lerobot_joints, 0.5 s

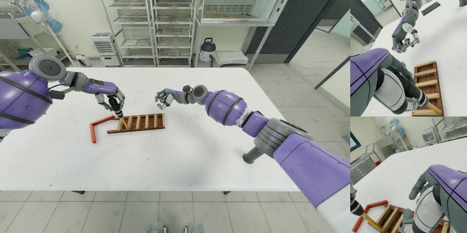R joints 81 21 -67 68 112 -34 10, 579 93 906, -32 81 -49, 93 37 0, 11, tips 17 29 106, 18 65 108, 7 44 74, -10 40 66. L joints 69 56 -32 95 91 -75 -39, 520 253 950, 2 -4 -100, -48 87 -5, 22, tips 15 -25 124, 24 -62 125, 6 -61 126, -10 -43 56. Torso joints 429. Base. Head 0 50. Camera 164 0 1307, 64 0 -77, 0 -100 0
{"right_j1.pos": 80.9, "right_j2.pos": 21.3, "right_j3.pos": -67.1, "right_j4.pos": 68.0, "right_j5.pos": 111.6, "right_j6.pos": -33.6, "right_j7.pos": 9.7, "right_grip.pos": 11, "right_thumb_x.pos": 17.4, "right_thumb_y.pos": 28.5, "right_thumb_z.pos": 106.4, "right_index_x.pos": 17.5, "right_index_y.pos": 65.3, "right_index_z.pos": 108.0, "right_middle_x.pos": 6.7, "right_middle_y.pos": 43.8, "right_middle_z.pos": 73.6, "right_ring_x.pos": -9.8, "right_ring_y.pos": 40.1, "right_ring_z.pos": 65.7, "left_j1.pos": 68.6, "left_j2.pos": 55.9, "left_j3.pos": -32.4, "left_j4.pos": 94.7, "left_j5.pos": 90.7, "left_j6.pos": -74.6, "left_j7.pos": -38.5, "left_grip.pos": 23, "left_thumb_x.pos": 15.1, "left_thumb_y.pos": -24.5, "left_thumb_z.pos": 124.5, "left_index_x.pos": 23.7, "left_index_y.pos": -62.0, "left_index_z.pos": 125.1, "left_middle_x.pos": 5.9, "left_middle_y.pos": -61.2, "left_middle_z.pos": 125.6, "left_ring_x.pos": -9.8, "left_ring_y.pos": -43.1, "left_ring_z.pos": 55.6, "t1.pos": 429.3, "forward.pos": 0.0, "left.pos": 0.0, "turn_left.pos": 0.0, "pan.pos": 0.0, "tilt.pos": 50.0}

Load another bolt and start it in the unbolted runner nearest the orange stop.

{"right_j1.pos": 81.0, "right_j2.pos": 21.2, "right_j3.pos": -67.1, "right_j4.pos": 67.9, "right_j5.pos": 111.6, "right_j6.pos": -33.7, "right_j7.pos": 9.6, "right_grip.pos": 11, "right_thumb_x.pos": 17.4, "right_thumb_y.pos": 28.4, "right_thumb_z.pos": 106.4, "right_index_x.pos": 17.2, "right_index_y.pos": 65.2, "right_index_z.pos": 107.9, "right_middle_x.pos": 6.7, "right_middle_y.pos": 43.8, "right_middle_z.pos": 73.7, "right_ring_x.pos": -9.8, "right_ring_y.pos": 40.1, "right_ring_z.pos": 65.8, "left_j1.pos": 67.7, "left_j2.pos": 55.8, "left_j3.pos": -32.4, "left_j4.pos": 94.2, "left_j5.pos": 90.5, "left_j6.pos": -73.9, "left_j7.pos": -39.3, "left_grip.pos": 7, "left_thumb_x.pos": 17.0, "left_thumb_y.pos": -46.5, "left_thumb_z.pos": 118.5, "left_index_x.pos": 21.6, "left_index_y.pos": -52.2, "left_index_z.pos": 122.1, "left_middle_x.pos": 5.5, "left_middle_y.pos": -49.6, "left_middle_z.pos": 120.3, "left_ring_x.pos": -9.8, "left_ring_y.pos": -43.1, "left_ring_z.pos": 55.7, "t1.pos": 429.2, "forward.pos": 0.0, "left.pos": 0.0, "turn_left.pos": 0.0, "pan.pos": 0.0, "tilt.pos": 50.0}
